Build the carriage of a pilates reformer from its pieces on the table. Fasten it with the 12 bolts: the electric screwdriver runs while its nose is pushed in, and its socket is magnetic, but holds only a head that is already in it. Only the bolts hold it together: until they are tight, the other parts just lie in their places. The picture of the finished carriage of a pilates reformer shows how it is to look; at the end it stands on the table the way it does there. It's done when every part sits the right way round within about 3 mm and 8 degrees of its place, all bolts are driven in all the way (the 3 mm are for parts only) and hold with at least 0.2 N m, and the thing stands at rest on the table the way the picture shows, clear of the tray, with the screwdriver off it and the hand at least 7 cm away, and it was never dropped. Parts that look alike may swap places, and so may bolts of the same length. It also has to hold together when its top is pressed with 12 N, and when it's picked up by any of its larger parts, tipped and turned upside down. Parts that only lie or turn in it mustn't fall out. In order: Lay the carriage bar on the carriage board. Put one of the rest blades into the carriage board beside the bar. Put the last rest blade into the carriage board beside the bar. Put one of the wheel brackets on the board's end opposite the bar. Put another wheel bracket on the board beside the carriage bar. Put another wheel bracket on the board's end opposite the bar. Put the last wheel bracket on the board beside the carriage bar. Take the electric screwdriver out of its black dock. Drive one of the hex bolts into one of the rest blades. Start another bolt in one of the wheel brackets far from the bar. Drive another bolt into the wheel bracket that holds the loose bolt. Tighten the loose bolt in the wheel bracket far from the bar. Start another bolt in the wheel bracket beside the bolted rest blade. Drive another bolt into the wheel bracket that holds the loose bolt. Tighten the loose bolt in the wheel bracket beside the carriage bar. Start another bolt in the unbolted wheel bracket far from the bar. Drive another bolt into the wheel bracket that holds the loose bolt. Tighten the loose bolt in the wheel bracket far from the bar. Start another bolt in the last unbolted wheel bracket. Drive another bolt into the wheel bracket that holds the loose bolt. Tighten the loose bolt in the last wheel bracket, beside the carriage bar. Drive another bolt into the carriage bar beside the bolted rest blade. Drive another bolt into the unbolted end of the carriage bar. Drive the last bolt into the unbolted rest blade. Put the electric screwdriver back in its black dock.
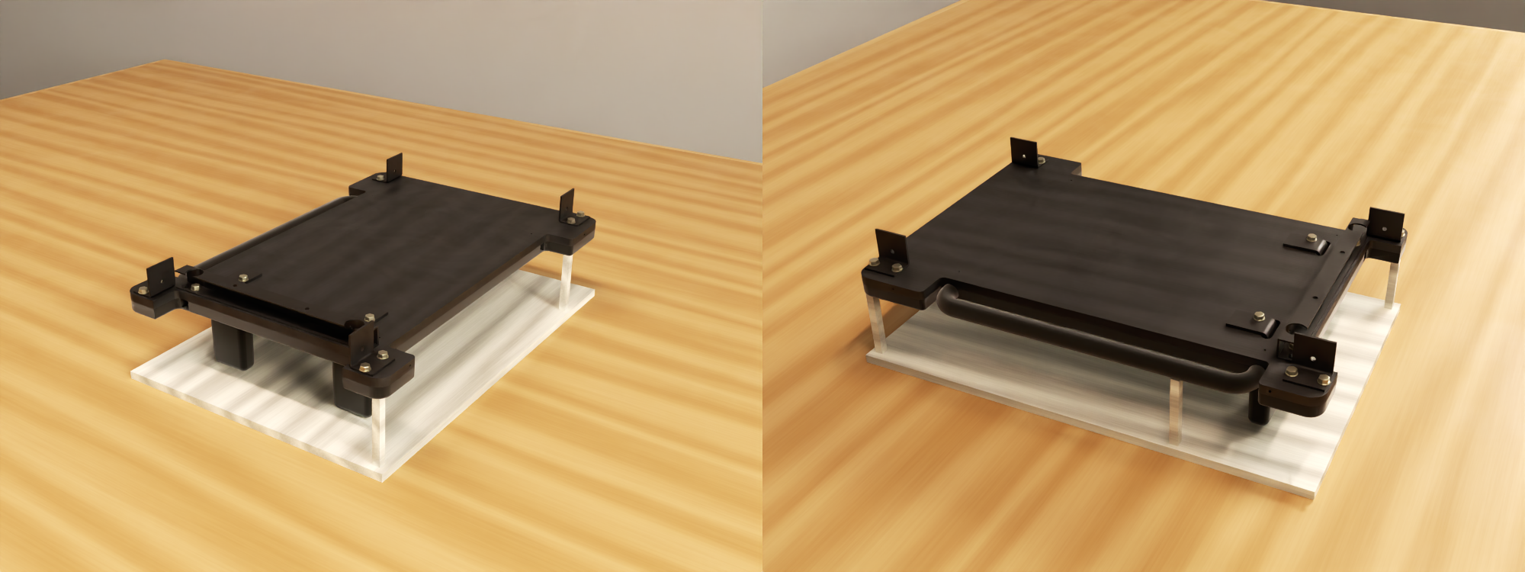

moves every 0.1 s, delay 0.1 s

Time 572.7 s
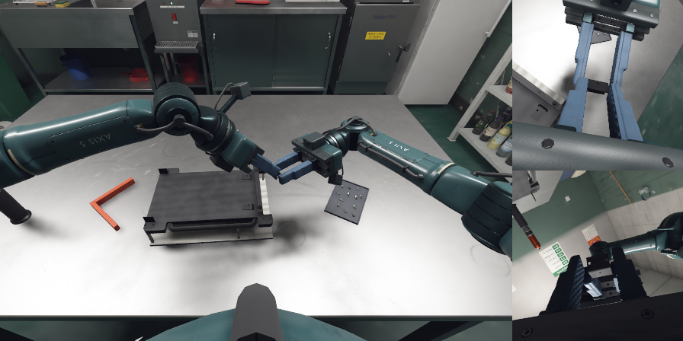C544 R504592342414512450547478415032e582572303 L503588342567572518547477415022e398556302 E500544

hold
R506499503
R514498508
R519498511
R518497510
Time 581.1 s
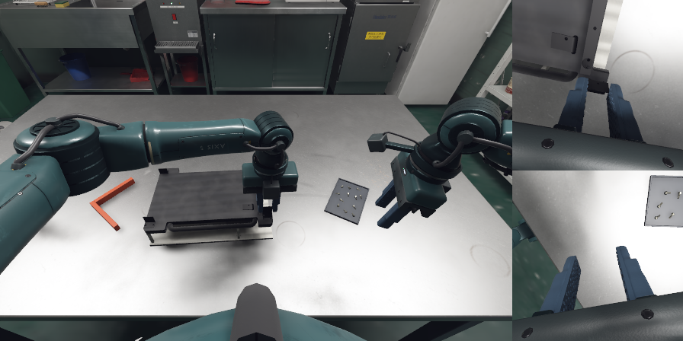C544 R556602326483598505525500597040e621554273 L501622342500600500600500507022e433555314 E500544

L500505501500499500500
L500505501
L500505500
L500504499
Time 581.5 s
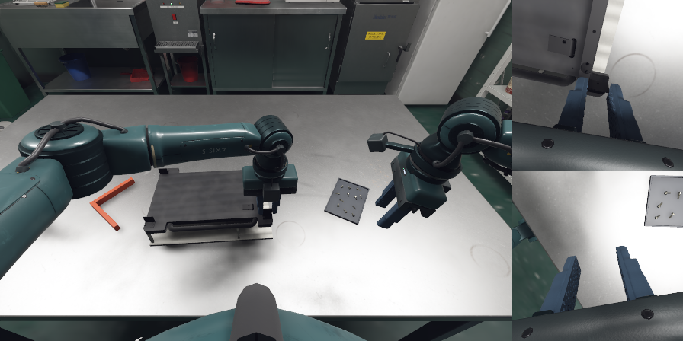C544 R556602326483598505525500597040e621554273 L501624342500600500600500508022e434556314 E500544

L500502499
L499502499
L499503499
L500503499
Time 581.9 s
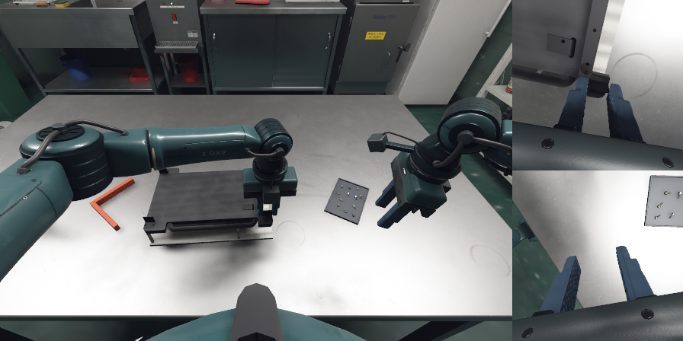C544 R556602326483598505525500597040e621554273 L501625342500600500600500508022e433556313 E500544

L500500500
hold
hold
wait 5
L500500500500500500507
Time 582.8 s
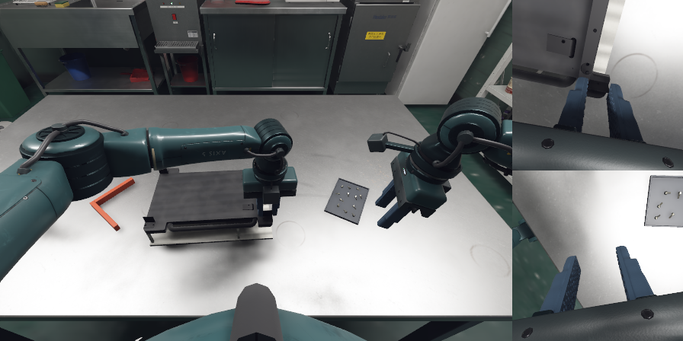C544 R556602326483598505525500597040e621554273 L501625342500600500600500508022e433556313 E500544

hold
hold
hold
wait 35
L500497500
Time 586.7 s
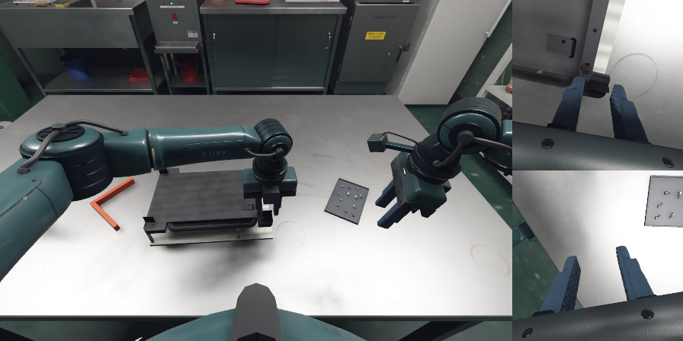C544 R556602326483598505525500597040e621554273 L501625342500600500600500508029e433556313 E500544

L500490500
L500484500
L500480501
L500475501
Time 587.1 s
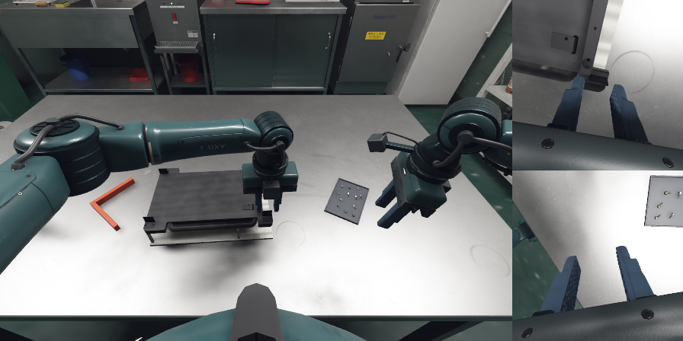C544 R556602326483598505525500597040e621554273 L501619342500600500600500508029e433553314 E500544

L499469500
L499469500
L499474501
L500483500
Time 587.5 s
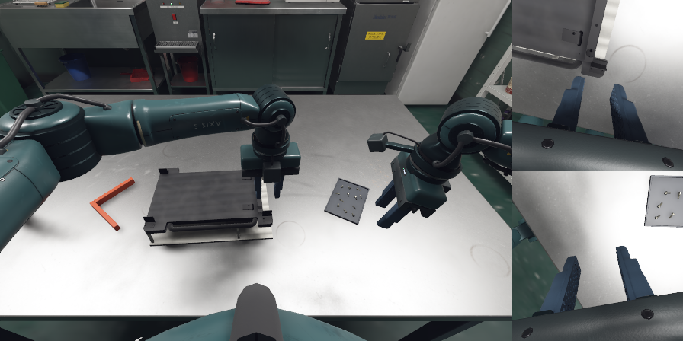C544 R556602326483598505525500597040e621554273 L501606342500600500600500508029e432547315 E500544

hold
hold
L500500500
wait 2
R500497500 L500497500
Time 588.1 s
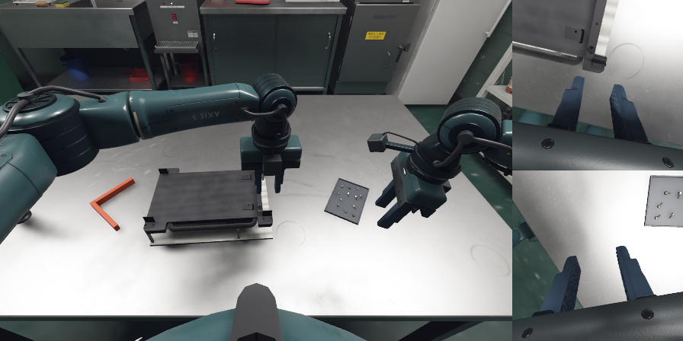C544 R556602326483598505525500597040e621554273 L501604342500600500600500508029e432546315 E500544

R500490500e500490500 L500490500e500490500
R500482500e500481500 L500482500e500481500
R500477500e500476500 L500478500e500476500
R500478500e500477500 L500479500e500478500
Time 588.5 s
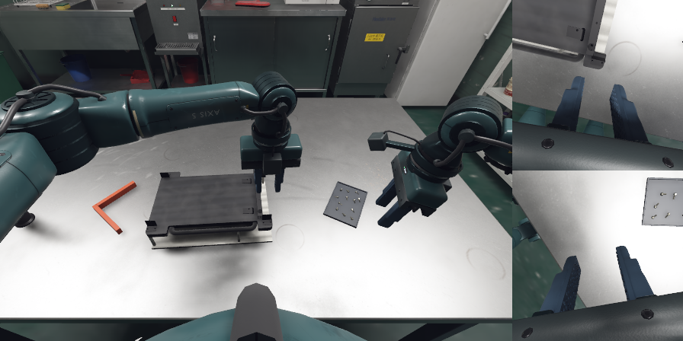C544 R556602326483598505525499597040e621554273 L501604342500600500600500508029e432546315 E500544

R500482500e500480500 L500481500
R500490500 L500489500
hold
R500499500
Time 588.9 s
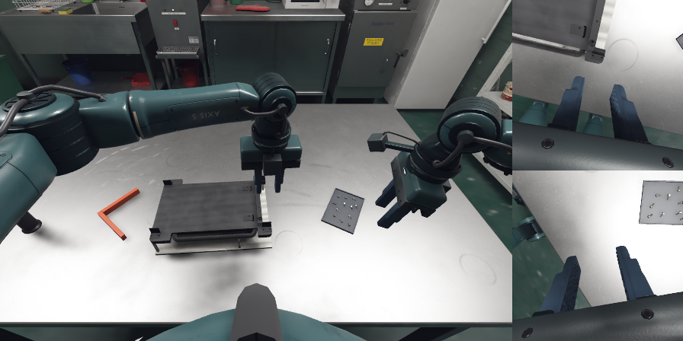C544 R556602326483598505525500597040e621553273 L501604342500600500600500508029e432546315 E500544

L500499500
hold
hold
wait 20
R500499500500500500519 L498500500
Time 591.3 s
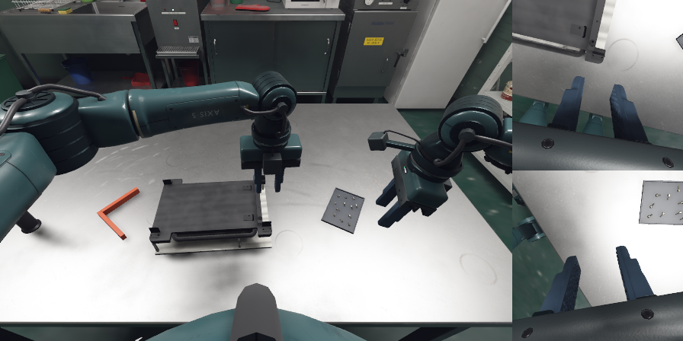C544 R556601326483598505525500597040e621553273 L501604342500600500600500508029e432546315 E500544

R500492500 L490499499
R499484501500500500540 L480499498500500500503
R498475501500500500540 L467497498
R499470501500500500540 L457496497500501500505
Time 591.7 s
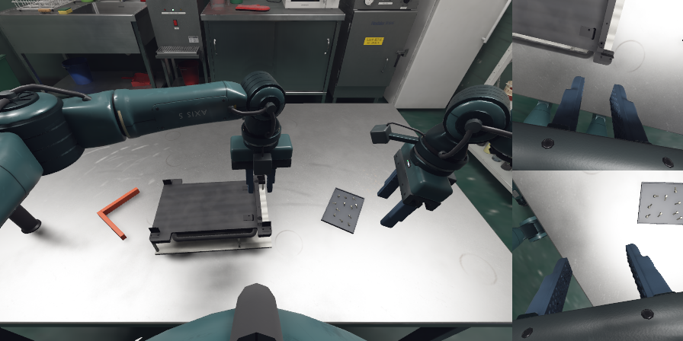C544 R555595326483598505525500597069e621552274 L493603341500600500600500508029e423545314 E500544

R499473501500500500540 L452495496
R499481500499500500532 L450494496499501500507
R499491500 L450493496
L449493497
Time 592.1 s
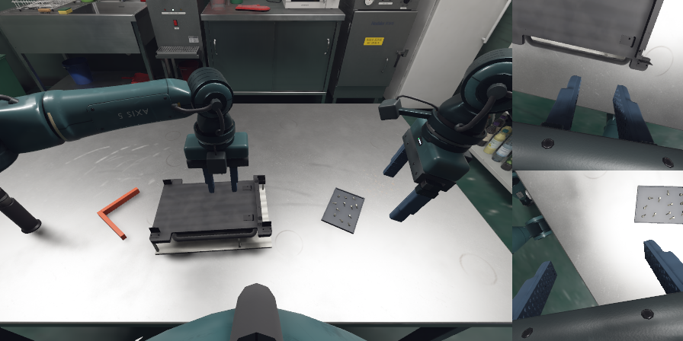C544 R555587327483598504525500597105e620550276 L471600340500600500600500507036e404544307 E500544

R500500500 L449494497500501500500
L449496498500501500505
L449496497e465494473
Re500498499 L449496496
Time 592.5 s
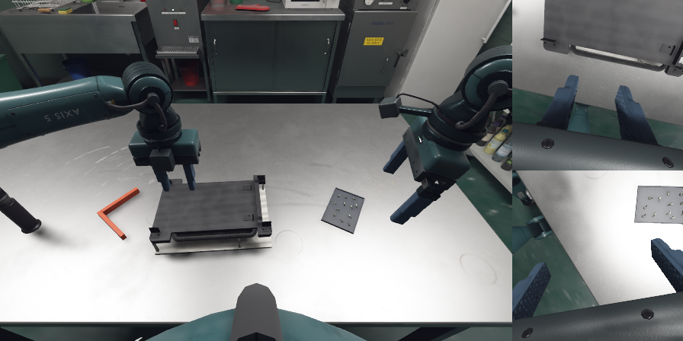C544 R555588327483598504525500597110e620550276 L449599338501600500600499506041e387544296 E500544

L450496496
L449497497500501501504
L450494498
L449494496
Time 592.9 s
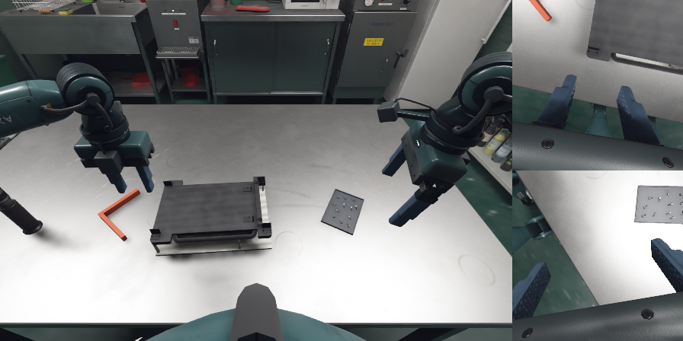C544 R555588327483598504525500597110e620551276 L430598337500600500600500505045e378544286 E500544

L448494496
L447494497500501500505
L448495497
L449496497
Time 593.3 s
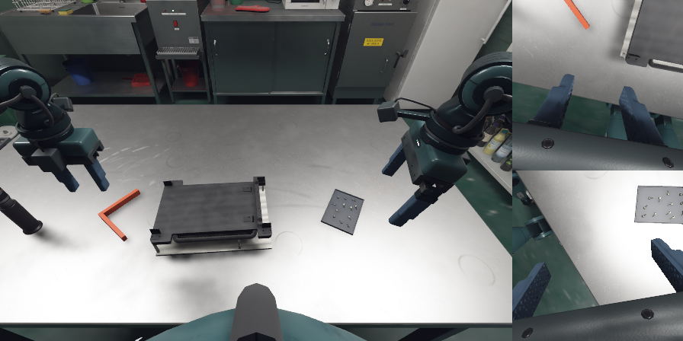C544 R555588327483598504525500597110e620551276 L405595335501600500600499504050e368542270 E500544

L449496496
L449496496500501500504
L448496496
L447496497
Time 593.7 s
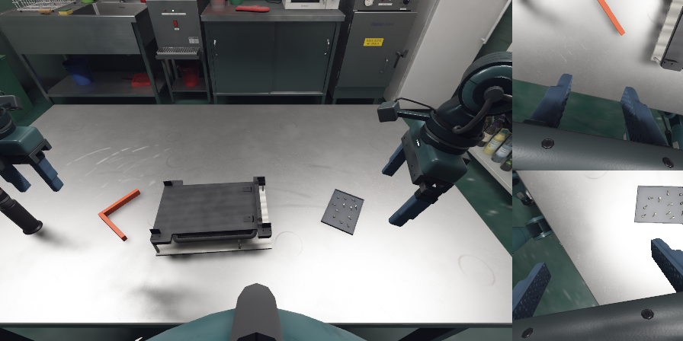C544 R555588327483598504525500597110e620551276 L382594333501600500600499503054e364542261 E500544

L449496497500500501500
L450496497500501501504
L449495497
L450494497
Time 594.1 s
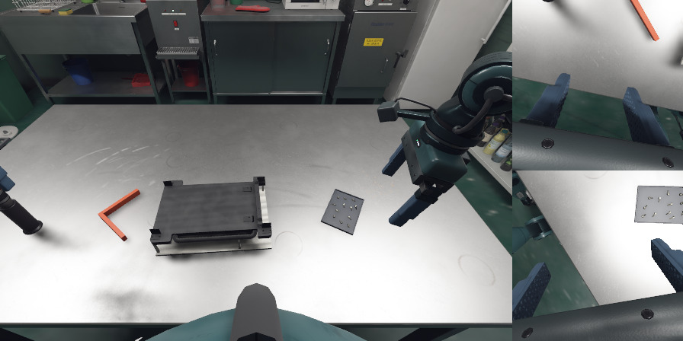C544 R555588327483598504525500597110e620551276 L360592332500600500600500502058e363542258 E500544

L450494497
L451495497500501501505
L453496498
L457496498e505494515
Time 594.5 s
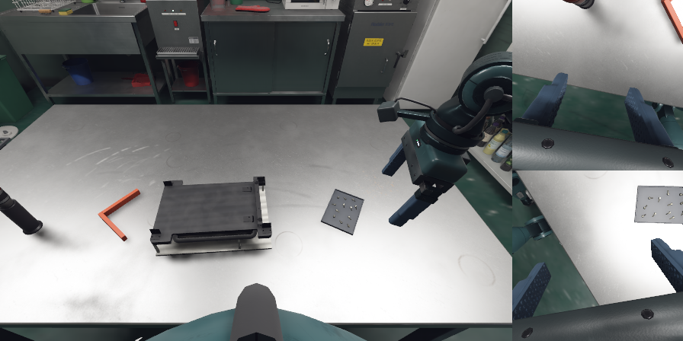C544 R555588327483598504525500597110e620551276 L339589330500600500600500501063e364541261 E500544

Re501500500 L466496498
L477498498e504496511
Re500503500 L489499499
Le501496502
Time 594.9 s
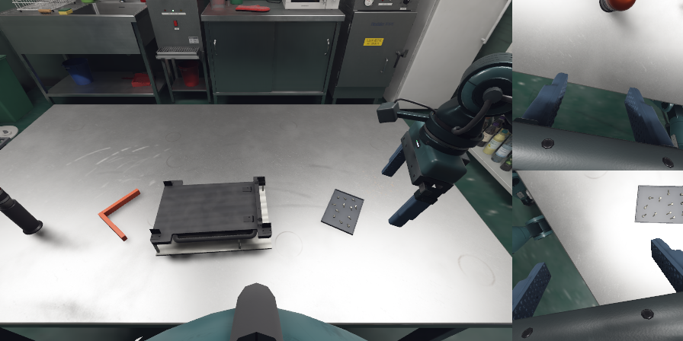C544 R555589327483598505525500597110e620551275 L328589329500600500600500501063e366541265 E500544

L500501500
hold
L500500500500500500500
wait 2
B502500500
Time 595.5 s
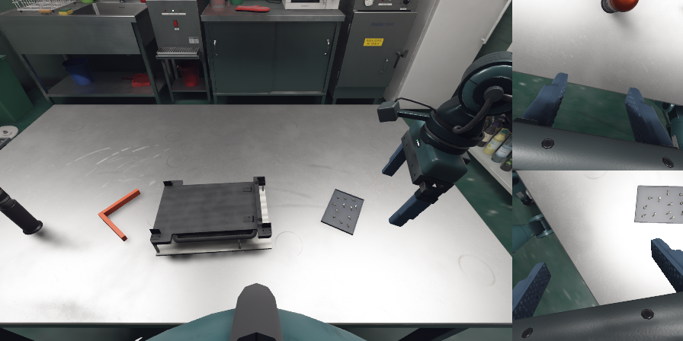C544 R555588327483598504525500597110e620551276 L328588329500600500600500501063e366540265 E500544

B512500500
B528500500
L500502503 B541499501
B548499501
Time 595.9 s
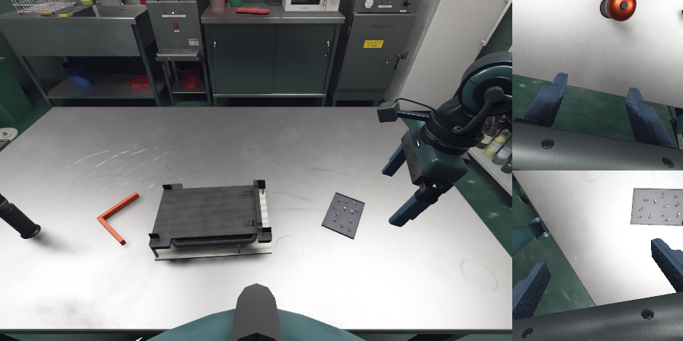C543 R555588327483598505525500597110e620551277 L328588329500600500600500501063e366540267 E500544

B546500501
B535500501
B519500500
hold
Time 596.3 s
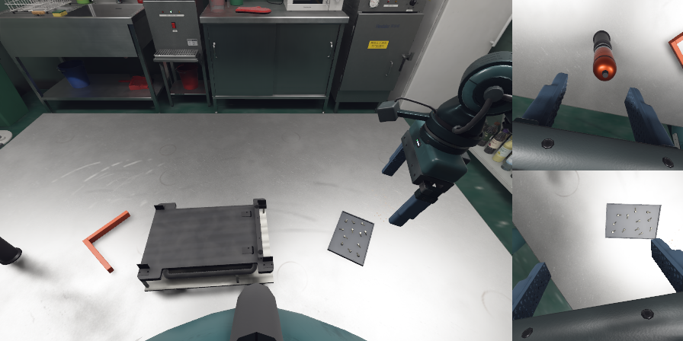C544 R555588326483598504525501597110e620551275 L328589329500600499600500501063e366540265 E500544

hold
hold
R500500501
hold
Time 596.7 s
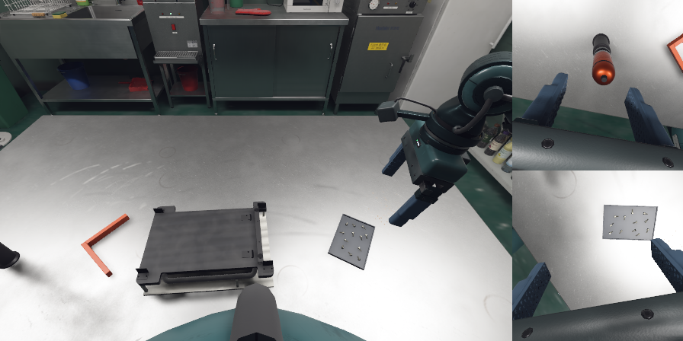C543 R555588327483598504525500597110e620551276 L328588329500600500600500501063e366540266 E500544

hold
hold
hold
hold
hold
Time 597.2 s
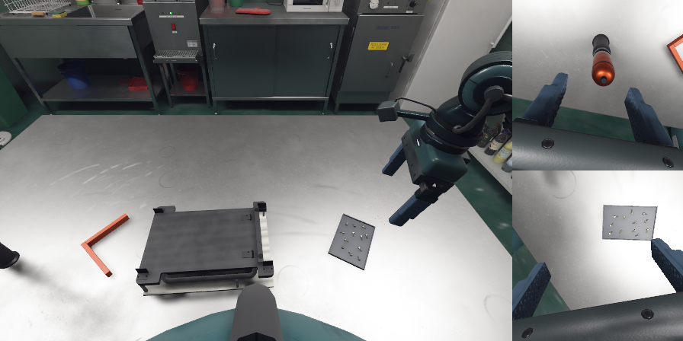C544 R555588327483598504525500597110e620551276 L328588329500600500600500501063e366540266 E500544

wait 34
L501503499
L502510498
L504519497
L505526496
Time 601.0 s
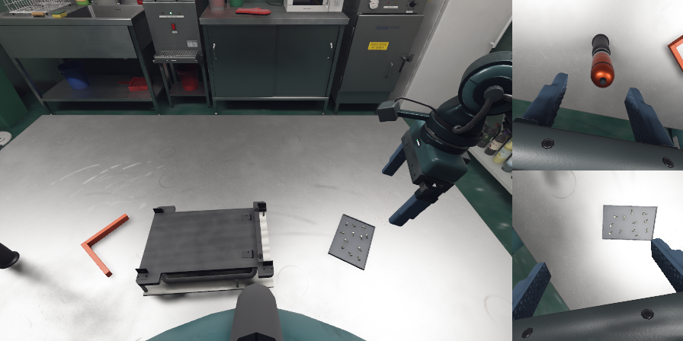C544 R555588327483598504525500597110e620551276 L329593328500600500600500501063e365541264 E500544

L505528496500500500495
L504527498
L502525499501500500494
L501525500
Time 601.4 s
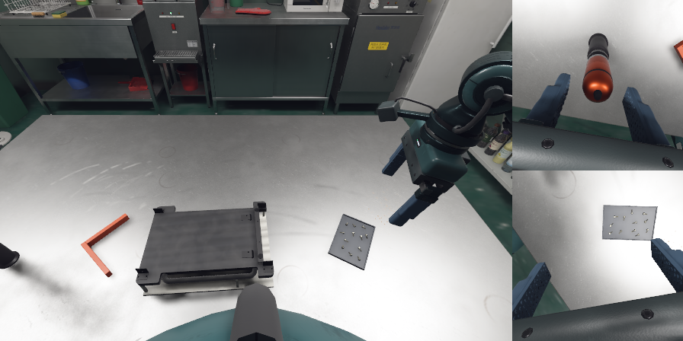C544 R555588327483598504525500597110e620551276 L330604327500600500600500501053e364544261 E500544

L500525500500500500496
L500523500
L501519500500500500497
L500515500
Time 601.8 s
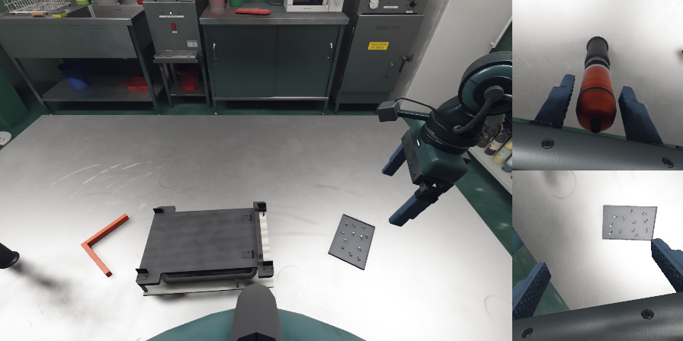C544 R555588327483598504525500597110e620551276 L331614327500600500600500501046e365547262 E500544

L500510500
L500505500
hold
hold
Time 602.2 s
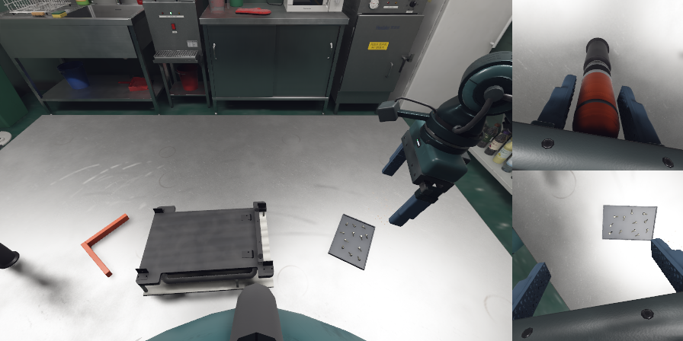C544 R555588327483598504525500597110e620551276 L330617327500600500600500501046e365548263 E500544

L500500500500500500460
L500500500500500500460
L500500500500500500460
L500500500500500500490
L500500500500500500490
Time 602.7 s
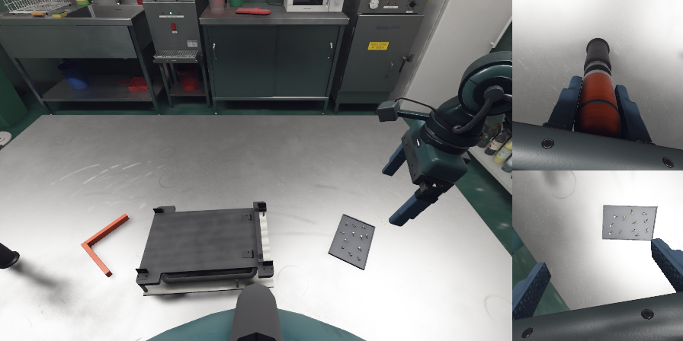C544 R555588327483598504525500597110e620551276 L330617327500600500600500501034e365548263 E500544

L500500500500500500490
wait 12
L500496500
L501491500
L501487500
L500484500
